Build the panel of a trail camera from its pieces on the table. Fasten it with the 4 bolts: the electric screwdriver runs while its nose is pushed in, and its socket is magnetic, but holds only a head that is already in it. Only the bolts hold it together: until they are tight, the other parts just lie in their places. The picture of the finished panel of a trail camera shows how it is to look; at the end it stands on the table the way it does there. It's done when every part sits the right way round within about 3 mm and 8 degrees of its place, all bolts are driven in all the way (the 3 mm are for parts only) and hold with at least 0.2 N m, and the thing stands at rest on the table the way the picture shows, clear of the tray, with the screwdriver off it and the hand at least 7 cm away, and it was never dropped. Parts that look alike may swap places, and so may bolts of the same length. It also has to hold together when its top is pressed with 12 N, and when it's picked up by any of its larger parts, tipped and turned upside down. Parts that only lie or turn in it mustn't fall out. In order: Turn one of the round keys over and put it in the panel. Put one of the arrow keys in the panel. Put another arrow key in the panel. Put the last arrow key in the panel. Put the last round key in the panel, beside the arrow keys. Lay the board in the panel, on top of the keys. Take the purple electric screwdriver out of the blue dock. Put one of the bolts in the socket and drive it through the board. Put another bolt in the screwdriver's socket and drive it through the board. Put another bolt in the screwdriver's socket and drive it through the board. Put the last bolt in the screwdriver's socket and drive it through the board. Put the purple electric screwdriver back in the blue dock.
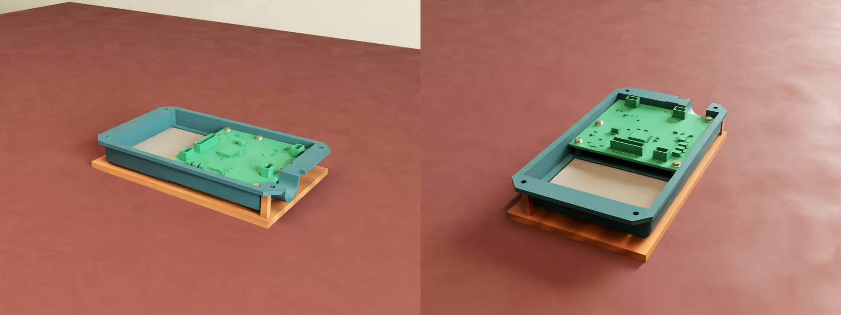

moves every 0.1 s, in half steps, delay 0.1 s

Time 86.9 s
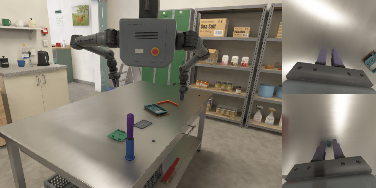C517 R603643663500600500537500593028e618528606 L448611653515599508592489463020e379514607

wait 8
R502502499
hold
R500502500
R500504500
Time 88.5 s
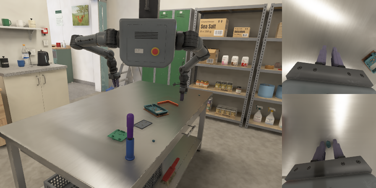C517 R603644663500600500537500593028e618529606 L448611653515599508592489463020e379514607

hold
R500504500
R500506500
R500500500
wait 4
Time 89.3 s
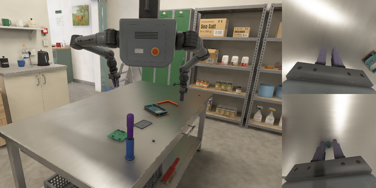C517 R603644663500600500537500593028e618529606 L448611653515599508592489463020e379514607

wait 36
R500498500
R500494500
R500492500500500500497
hold
hold
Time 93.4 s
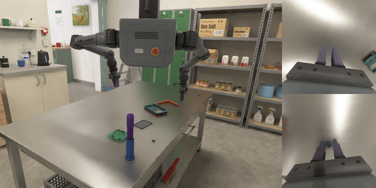C517 R603643663500600500537500593028e618528606 L448611653515599508592489463020e379514607

hold
R500502500500500500497
hold
R500500500500500500497
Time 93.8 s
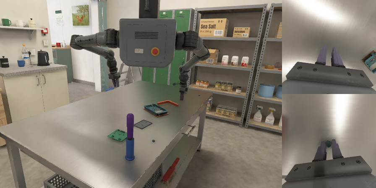C517 R603643663500600500537500593022e618528606 L448611653515599508592489463020e379514607

hold
R500500500500500500497
hold
R500500500500500500497
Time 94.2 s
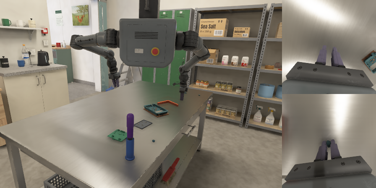C517 R603643663500600500537500593016e618528606 L448611653515599508592489463020e379514607

hold
R500500500500500500497
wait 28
R500494500
R500484500
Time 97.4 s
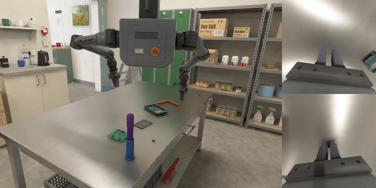C517 R603643663500600500537500593014e618529606 L448611653515599508592489463020e379514607

R500472500
R499458498
R490452489500496500500
R477454476500492500500
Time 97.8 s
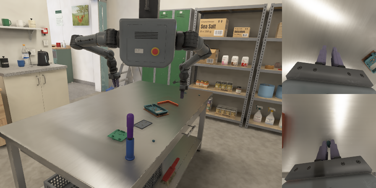C517 R603637663500600500537500593014e621525605 L448611653515599508592489463020e379514607

R460466459500486500500
R447480446498480501500
R439492434498476501500
R435500429500472500500
